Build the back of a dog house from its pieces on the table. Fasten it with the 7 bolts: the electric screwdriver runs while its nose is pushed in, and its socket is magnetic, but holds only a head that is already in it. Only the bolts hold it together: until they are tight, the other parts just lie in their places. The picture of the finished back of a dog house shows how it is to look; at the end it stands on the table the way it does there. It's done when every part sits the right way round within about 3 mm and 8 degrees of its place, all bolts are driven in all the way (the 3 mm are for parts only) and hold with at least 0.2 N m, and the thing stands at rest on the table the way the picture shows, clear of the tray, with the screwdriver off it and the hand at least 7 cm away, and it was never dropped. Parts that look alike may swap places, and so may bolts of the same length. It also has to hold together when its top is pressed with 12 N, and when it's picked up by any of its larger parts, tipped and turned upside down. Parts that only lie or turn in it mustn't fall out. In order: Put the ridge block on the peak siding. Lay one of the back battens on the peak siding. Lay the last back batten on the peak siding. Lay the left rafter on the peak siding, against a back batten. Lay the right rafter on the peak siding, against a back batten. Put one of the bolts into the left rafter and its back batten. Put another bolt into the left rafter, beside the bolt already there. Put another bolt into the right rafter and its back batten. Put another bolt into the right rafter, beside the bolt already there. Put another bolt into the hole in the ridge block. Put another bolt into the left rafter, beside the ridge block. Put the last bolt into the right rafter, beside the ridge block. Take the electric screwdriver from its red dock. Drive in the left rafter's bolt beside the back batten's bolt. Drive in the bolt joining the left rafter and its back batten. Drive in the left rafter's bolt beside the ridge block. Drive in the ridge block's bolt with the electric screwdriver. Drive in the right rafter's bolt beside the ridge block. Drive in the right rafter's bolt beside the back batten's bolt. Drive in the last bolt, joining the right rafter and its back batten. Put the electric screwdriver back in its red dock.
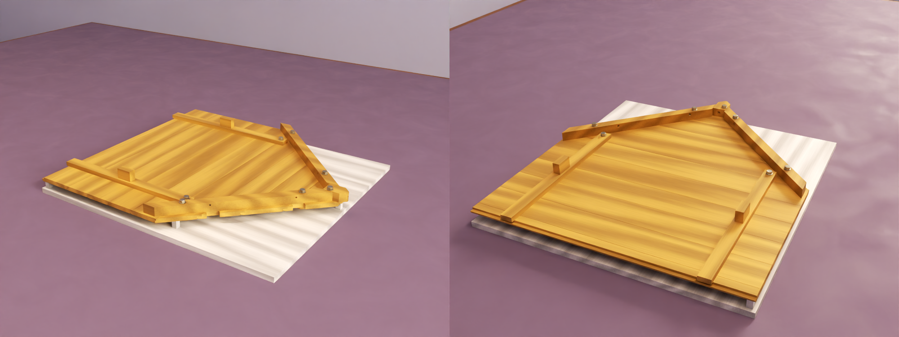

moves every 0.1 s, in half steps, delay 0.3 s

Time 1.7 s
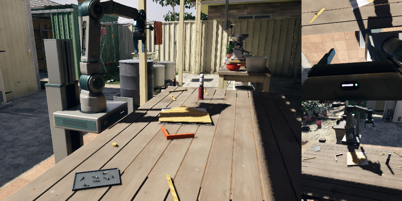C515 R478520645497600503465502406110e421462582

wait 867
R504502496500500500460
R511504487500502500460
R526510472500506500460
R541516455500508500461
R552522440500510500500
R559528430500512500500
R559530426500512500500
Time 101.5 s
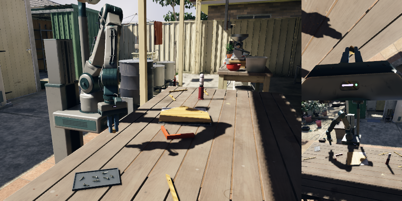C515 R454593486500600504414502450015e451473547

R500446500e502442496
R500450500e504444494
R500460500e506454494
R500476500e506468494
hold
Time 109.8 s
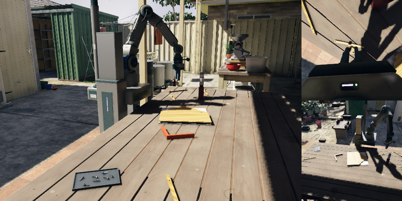C515 R550575696496600500543502410015e489455698

R502518420500472500500
R503520410500466500500
R505520403500464500500
R505520401500462500500
R503520402500462500500
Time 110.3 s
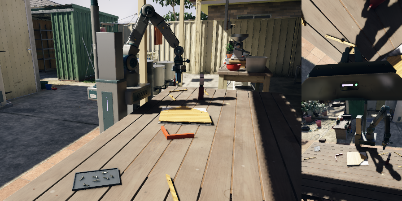C515 R551578684496600499558502418015e493455692

R503520402500462500500
R503520402498464500500
R503520402498464500500
R503520402500462498500
R505520401500462498500
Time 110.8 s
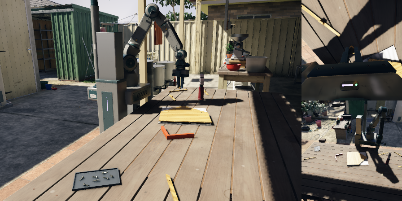C515 R552583658496600498582502443015e503456678

R505522405500464500500
R503526410500466500500
R503538430500474500500e532528450
R500548452498482500500
R500544478498490500500
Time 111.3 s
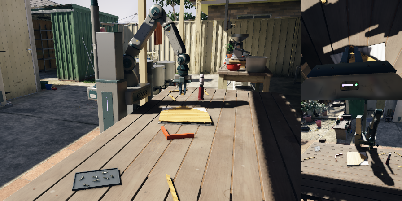C515 R554589633497600497596502474015e511460661

R501534492
R500518500
hold
hold
R500500500
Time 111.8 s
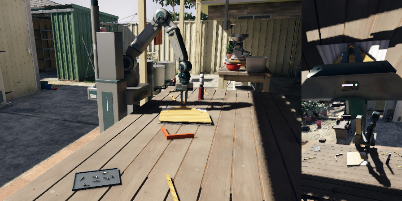C515 R554600622497600496599502488015e518467651

hold
R500500500
hold
hold
hold
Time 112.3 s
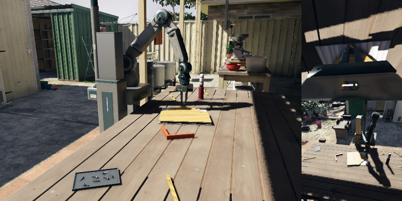C515 R554600622497600496599502488015e519467651

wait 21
R500502500
R500506500
R500510498502500498500
R500510498
R500510498
R500508502
R500506502
R498506500
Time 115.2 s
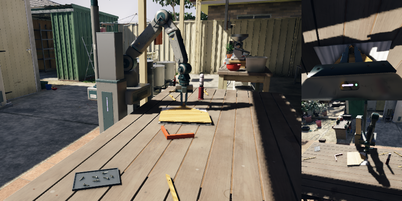C515 R554602621498600497599502488015e519468649

R500506500
R500506500
hold
hold
hold
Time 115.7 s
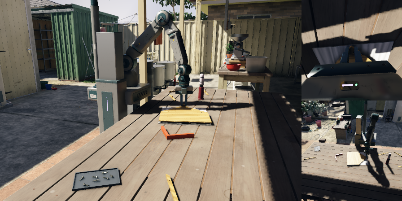C515 R554604622498600497599502488015e521469648

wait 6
R500500500
R500498500500500500514
R500498500500500500509
hold
hold
R500498500
R500492500
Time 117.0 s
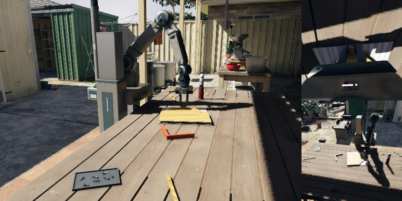C515 R554604622498600497599502488024e520469648

R500484500
R500476500
R500470500
R500460500
R498456500
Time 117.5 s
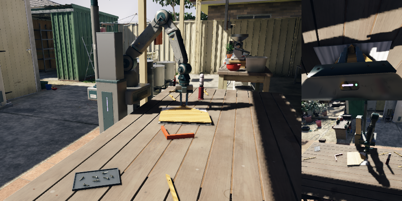C515 R554602622498600497599501488024e519468649

R500464500
R500478500
R500492500
hold
hold
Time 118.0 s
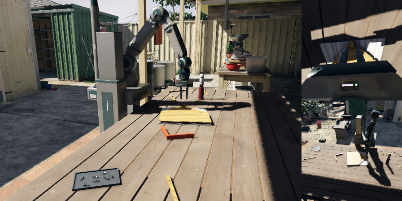C515 R554592622498600497599501488024e513463652

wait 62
R504500502500500500506
R515500507
R531500516
R554500526
R573502535
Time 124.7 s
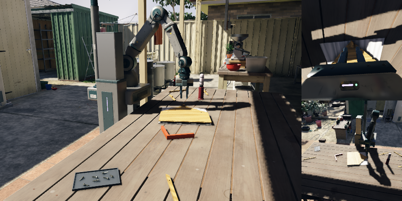C515 R555592622498600497599501488031e513462653

R585502540500498500500e541528535
R589500544
R590500548500498500500
R586502548
R584502550
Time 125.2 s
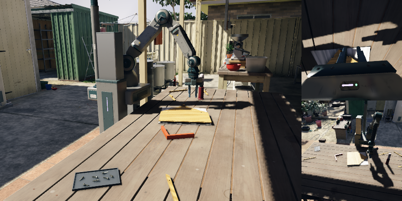C515 R573592630498600497599502489030e520467658

R584502554500498498500
R580502558
R577502561500498500500
R573502565500498500500
R569502571
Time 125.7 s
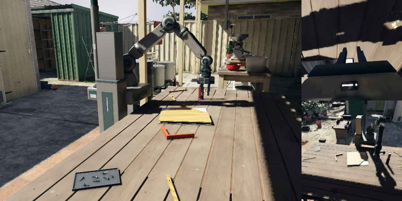C515 R596592643498600497600502490030e530477667

R566502577500498498500e525546542
R560502582
R550502587500498500500
R543502589500498500500
R535502594
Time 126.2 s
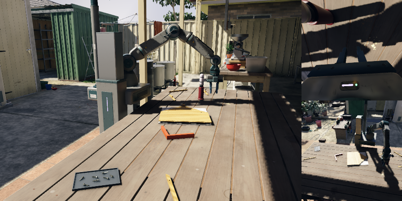C515 R615593662498600496600502492030e538488676

R527502596500498498500
R519502597
R513502595500498500500
R505502596500498500500
R495502599500498500500
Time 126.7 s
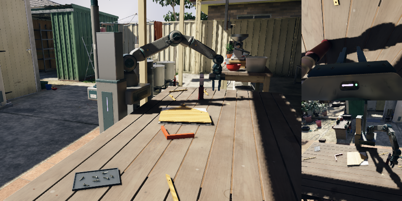C515 R625593687498600496600502494030e542499687

R487502599
R481504598502498500500
R477504596
R473502594500498500500
R472502590
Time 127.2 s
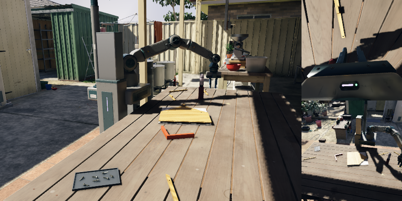C515 R624594713498600496600502495030e541506698

R475502576500498500500e483514541
R484500553
R490500531
R497500512
hold
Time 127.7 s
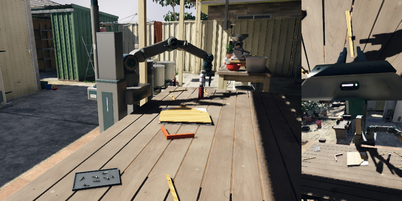C515 R618594736498600496600502497030e537510710

hold
hold
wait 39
R500512502
R502526502
R502542504
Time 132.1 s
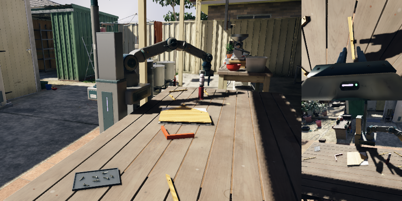C515 R617594739498600496600502497030e536511712

R502550504
R500548504
R500536502
R500522500
R500510500
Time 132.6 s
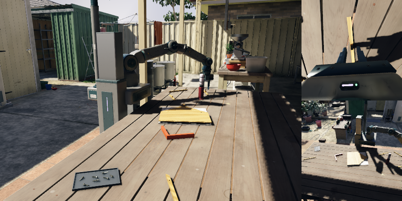C515 R618604740498600496600502497030e537516713

R500504500
hold
R500500500500500500469
hold
hold
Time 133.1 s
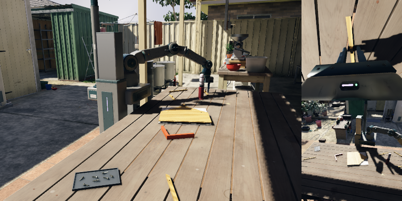C515 R618608740498600496600502497030e538520713

hold
hold
hold
hold
hold
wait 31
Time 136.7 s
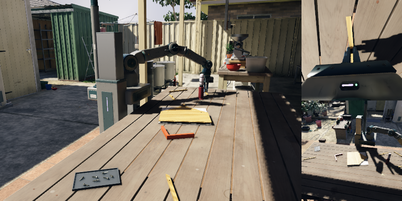C515 R618608740498600496600502497007e538520713

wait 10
R500492500
R498480500
R492464497500504500500
R481452489500512500500
R462456477500526500500
R441472464500540500500
R425486455498548500500
R416492450498554502500e447422512
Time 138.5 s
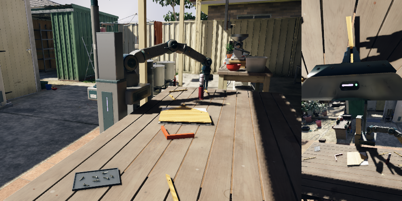C515 R616601739498600496600502493007e536513713

R414496446500558502500
R412496446500558500500
R412496446498558500500
R412496446498558502500
R418496442500560502500
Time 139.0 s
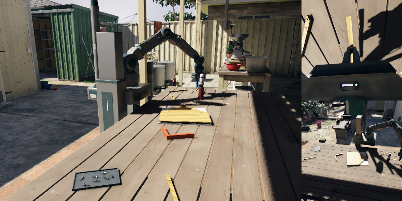C515 R596597726497600498587502450007e523490715

R423498435500560502500
R428498427500560502500
R438496420498560500500e473470486
R448494414498558500500
R457494409500556500500
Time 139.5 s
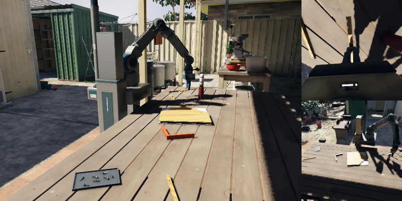C515 R571596710496600500548502412007e511476713

R467494402500556500500
R475494400500554502500
R481494401500550502500
R487496399498548500500e518498469
R492496396498546500500
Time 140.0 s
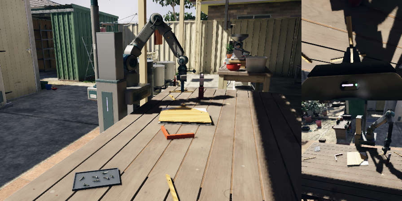C515 R556595687497600502495502400007e507468705

R499496400500544500500
R505496399500542500500
R509496397498542500500
R513496399498540500500
R515496401500538500500e540522465
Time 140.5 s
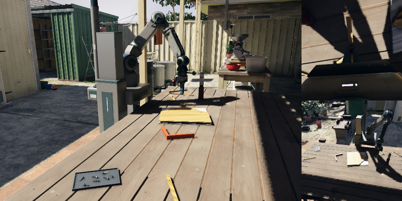C515 R552594661497600503452502412007e513467695

R517496401500536500500
R521494402500536498500
R521494400498536498500
R521496398498534500500
R521498400500534500500
